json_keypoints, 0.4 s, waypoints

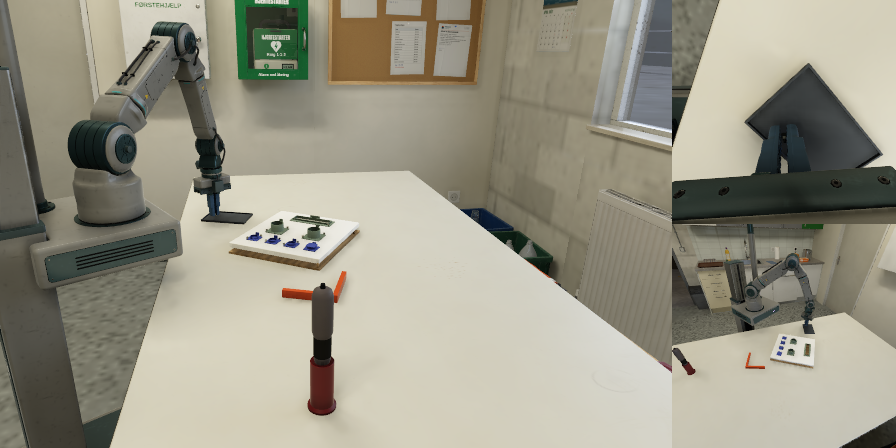R 451 286 28, 0 0 -100, 100 7 0, 6. Base. Camera -253 -1186 569, 60 72 -34, 77 -64 2
{"arm": {"points": [450.7, 285.8, 147.7, 437.9, 284.6, 27.7, 464.2, 286.5, 27.7]}, "base": [0.0, 0.0, 0.000]}

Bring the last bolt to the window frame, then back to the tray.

{"arm": {"points": [451.5, 288.4, 138.3, 439.4, 284.8, 18.3, 464.2, 291.5, 18.4]}, "base": [-0.2, 0.0, 0.001]}
